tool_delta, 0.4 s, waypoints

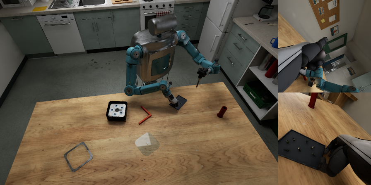R 265 1115 852, 11 98 17, 61 7 -79, 5, tips 18 33 107, 18 62 108, 6 44 74. L 408 807 953, -93 -33 15, 19 -9 98, 0, tips 65 -96 79, 21 -31 71, 5 -31 61. Base. Camera 1902, -2 75 67, 100 3 0

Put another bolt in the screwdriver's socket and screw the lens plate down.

R517503531494500508499t500500500i500500500m500500500 L500500500500500500500t499500501i501498495m501497497 B500500500
